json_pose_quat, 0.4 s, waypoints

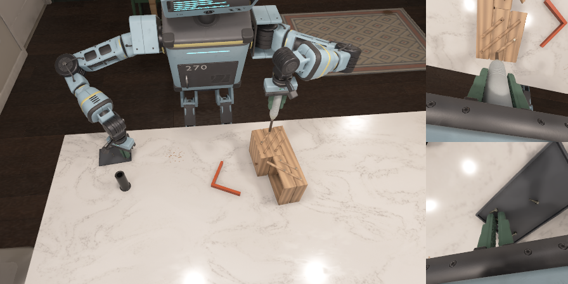R 342 -404 15, 1 0 -100, -42 -91 0, 6. L 374 243 318, 1 0 -100, 0 -100 0, 32. Base. Camera 1159 -60 1166, -60 4 -80, 8 100 -1
{"right": {"position": [0.342, -0.404, 0.015], "rotation": [0.001, 0.976, -0.218, 0.003], "gripper": 0.006}, "left": {"position": [0.374, 0.243, 0.318], "rotation": [0.002, 1.000, 0.002, 0.004], "gripper": 0.032}, "base": [0.000, 0.000, 0.000]}

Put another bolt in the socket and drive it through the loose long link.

{"right": {"position": [0.341, -0.404, 0.014], "rotation": [0.001, 0.976, -0.219, 0.004], "gripper": 0.007}, "left": {"position": [0.375, 0.243, 0.316], "rotation": [0.004, 1.000, 0.002, 0.002], "gripper": 0.001}}
